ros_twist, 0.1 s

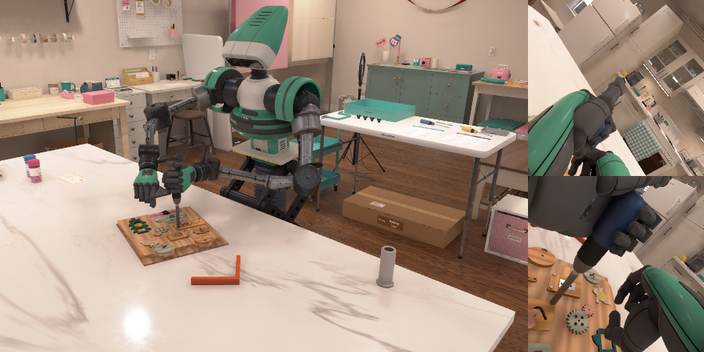R 614 58 94, 22 27 -94, 59 73 35, 3, tips 17 34 106, 18 60 108, 7 44 74, -9 40 66, -21 39 60. L 610 79 216, 83 -56 6, -56 -83 -3, 0, tips 65 -95 79, 22 -37 73, 5 -36 73, -11 -29 66, -28 -39 71. Base. Camera 1405 1267 713, -70 -63 -34, -68 74 2

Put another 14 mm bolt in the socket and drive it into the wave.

right_twist: {linear: {x: 0.000, y: 0.000, z: 0.000}, angular: {x: 0.00, y: 0.00, z: 0.00}}
right_gripper: {position: 0.003}
right_thumb: {thumb_x: 0.000, thumb_y: 0.000, thumb_z: 0.000}
right_index: {index_x: 0.000, index_y: 0.000, index_z: 0.000}
right_middle: {middle_x: 0.000, middle_y: 0.000, middle_z: 0.000}
right_ring: {ring_x: 0.000, ring_y: 0.000, ring_z: 0.000}
right_little: {little_x: 0.000, little_y: 0.000, little_z: 0.000}
left_twist: {linear: {x: 0.000, y: 0.000, z: 0.000}, angular: {x: 0.00, y: 0.00, z: 0.00}}
left_gripper: {position: 0.000}
left_thumb: {thumb_x: 0.000, thumb_y: 0.000, thumb_z: 0.000}
left_index: {index_x: 0.000, index_y: 0.000, index_z: 0.000}
left_middle: {middle_x: 0.000, middle_y: 0.000, middle_z: 0.000}
left_ring: {ring_x: 0.000, ring_y: 0.000, ring_z: 0.000}
left_little: {little_x: 0.000, little_y: 0.000, little_z: 0.000}
cmd_vel: {linear: {x: 0.000, y: 0.000}, angular: {z: 0.00}}
